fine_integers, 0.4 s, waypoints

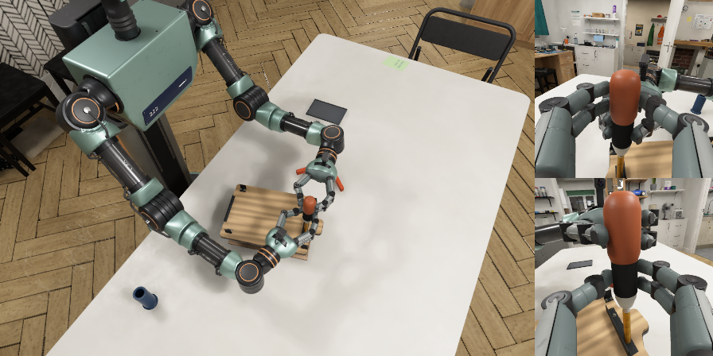R 648 -91 203, 18 98 -1, 98 -18 -1, 22, tips 0 -19 144, 12 21 146, -12 20 147. L 651 -82 251, 17 -99 -1, -99 -17 2, 27, tips 0 23 145, 12 -22 146, -12 -22 145. Base. Camera 829 -524 1088, -32 46 -83, 86 51 -5
64798,-9073,20267,-13573,-11164,-13271,2233,0,-1880,14438,1151,2078,14628,-1152,2049,14658,65093,-8173,25075,13500,-11116,13099,2739,0,2292,14543,1152,-2159,14584,-1151,-2154,14527,0,0,0

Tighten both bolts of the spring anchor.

64884,-9184,20434,-13615,-11136,-13302,743,0,1198,12851,1151,-654,13404,-1151,-748,13463,65068,-8133,25267,13470,-11145,13016,1248,0,-1071,12809,1151,422,13542,-1151,323,13532,4,-9,3
